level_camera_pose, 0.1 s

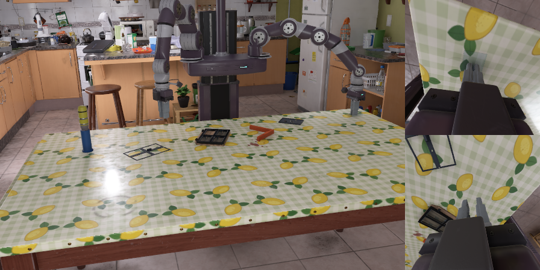R -190 491 1709, 1 100 0, -67 1 74, 20. L 803 586 2000, 0 100 0, 27 0 -96, 5. Base. Camera 602, -1 33 94, 100 3 0
R452623677501600500433501574020 L701647750500600500527500404005 B500500500

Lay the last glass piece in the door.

L701644750500600500527500404000
